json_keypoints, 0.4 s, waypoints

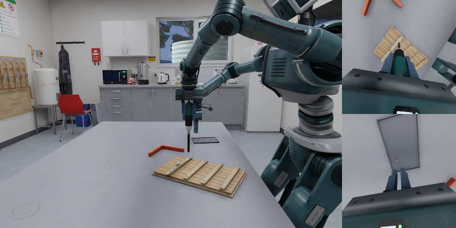R 407 -372 58, 0 1 -100, -17 98 1, 11. L 449 -20 213, 0 -1 -100, -100 0 0, 30. Base. Camera 451 899 404, 8 -98 -19, -100 -8 -1
{"right": {"points": [406.6, -373.5, 177.9, 409.5, -387.5, 57.8, 404.3, -357.4, 58.1]}, "left": {"points": [448.6, -18.8, 333.4, 423.8, -19.7, 213.3, 474.0, -19.5, 213.4]}, "base": [0.0, 0.0, 0.000]}

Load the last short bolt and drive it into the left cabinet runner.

{"right": {"points": [406.8, -374.7, 161.5, 409.6, -389.2, 41.5, 403.6, -359.2, 41.6]}, "left": {"points": [448.5, -18.8, 333.9, 438.8, -19.7, 213.9, 458.8, -19.6, 213.9]}, "base": [0.1, 0.2, 0.000]}
